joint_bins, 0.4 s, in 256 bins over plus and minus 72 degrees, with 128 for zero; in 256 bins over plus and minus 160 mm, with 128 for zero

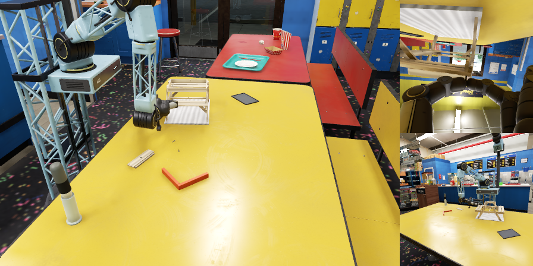R joints 29 57 -4 126 -118 -83 -97, 461 24 122, 5 99 -16, -100 4 -5, 0, tips 0 -13 158, 30 116 165, 0 10 160, -30 110 168. Torso joints 510. Base. Camera 826 -1326 729, -12 86 -49, 99 14 -1

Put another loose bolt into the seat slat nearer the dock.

128 128 128 128 128 128 128 0 128 128 128 128 128 128 128 128 128 128 128 128 128 128 128 128
